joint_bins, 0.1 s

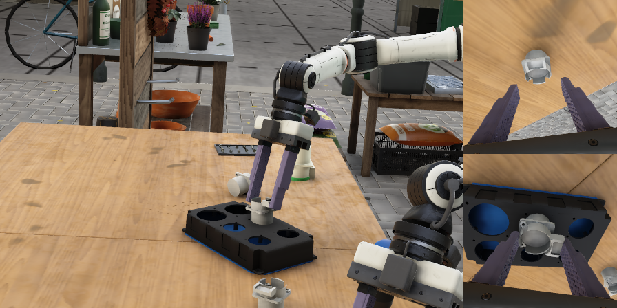R joints 79 12 -87 72 78 -66 24, 573 41 851, 21 30 -93, -60 79 12, 61. L joints 58 78 -66 68 63 -58 50, 491 725 860, 32 42 -85, -79 61 0, 63. Torso joints 341. Base. Camera 691 1505 1363, -3 -96 -27, -100 1 6

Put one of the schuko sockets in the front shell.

129 126 126 129 124 127 132 102 128 128 128 128 128 128 128 126 128 128 128 128
